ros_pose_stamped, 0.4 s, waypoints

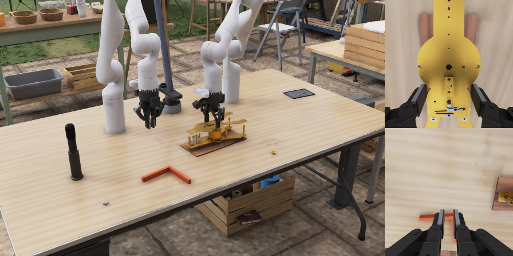R 408 -314 175, 0 0 -100, -7 100 0, 14. L 410 -27 106, -1 -1 -100, -100 -7 1, 68. Camera 1775 -952 876, -77 47 -44, 52 85 -1
right_pose: {position: {x: 0.4082, y: -0.3137, z: 0.1752}, orientation: {x: 0.034, y: -0.999, z: -0.001, w: 0.001}}
right_gripper: {position: 0.0140}
left_pose: {position: {x: 0.4098, y: -0.0272, z: 0.1060}, orientation: {x: 0.730, y: -0.683, z: -0.002, w: 0.007}}
left_gripper: {position: 0.0678}

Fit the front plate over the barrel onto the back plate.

right_pose: {position: {x: 0.4082, y: -0.3138, z: 0.1753}, orientation: {x: 0.034, y: -0.999, z: -0.001, w: 0.000}}
left_pose: {position: {x: 0.4096, y: -0.0275, z: 0.0956}, orientation: {x: 0.730, y: -0.683, z: -0.002, w: 0.007}}
left_gripper: {position: 0.0582}
